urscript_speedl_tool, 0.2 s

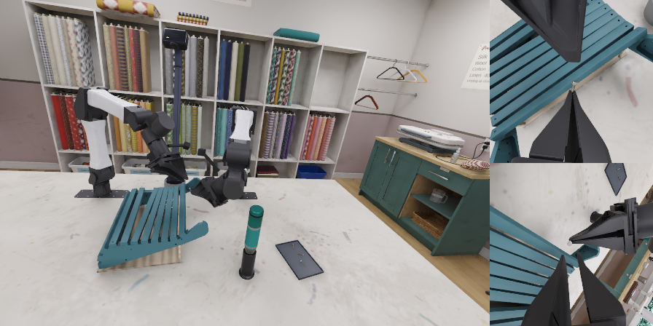R -176 358 696, 57 73 -38, 73 -66 -17, 16. L -136 395 672, -67 73 10, 46 30 84, 1. Camera 556, 4 37 93, 99 -11 0

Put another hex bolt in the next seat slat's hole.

speedl(in_tool([0.000, 0.007, -0.001, -0.02, 0.00, 0.00]), a=5) # right
rq_move(202) # right
speedl(in_tool([0.002, 0.000, 0.001, 0.00, 0.00, 0.00]), a=5) # left
rq_move(255) # left
